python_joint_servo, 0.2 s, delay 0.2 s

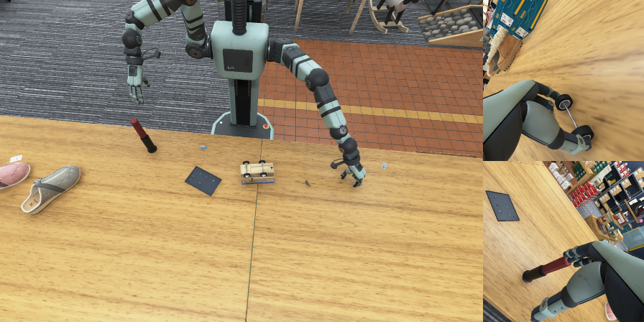R joints 165 -11 -56 114 -52 -24 -10, 432 -359 287, 0 0 -100, 100 0 0, 81, tips 13 -10 103, 18 89 104, 3 89 105, -11 90 102. L joints 108 27 -12 49 14 -23 19, 608 578 20, 0 0 -100, -55 -83 0, 45, tips 13 0 105, 12 -77 105, 5 -38 53, -8 -35 48. Torso joints 605. Base. Camera 1100 144 983, -48 -7 -87, -12 99 -1
right.servo_j([2.884, -0.192, -0.980, 1.995, -0.910, -0.426, -0.178])
right.gripper.move(0.081)
right.move_thumb(0.013, -0.010, 0.103)
right.move_index(0.018, 0.089, 0.104)
right.move_middle(0.003, 0.089, 0.105)
right.move_ring(-0.011, 0.090, 0.102)
left.servo_j([1.885, 0.479, -0.209, 0.850, 0.240, -0.400, 0.325])
left.gripper.move(0.045)
left.move_thumb(0.013, 0.000, 0.105)
left.move_index(0.012, -0.077, 0.105)
left.move_middle(0.005, -0.038, 0.053)
left.move_ring(-0.008, -0.035, 0.048)
torso.move(0.605)
base.move(0.000, 0.000, 0.000)

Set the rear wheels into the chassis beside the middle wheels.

right.servo_j([2.884, -0.192, -0.981, 1.996, -0.911, -0.426, -0.179])
left.servo_j([1.948, 0.468, -0.224, 0.893, 0.251, -0.411, 0.309])
left.gripper.move(0.029)
left.move_thumb(0.013, -0.017, 0.105)
left.move_index(0.013, -0.058, 0.105)
left.move_ring(-0.008, -0.036, 0.047)
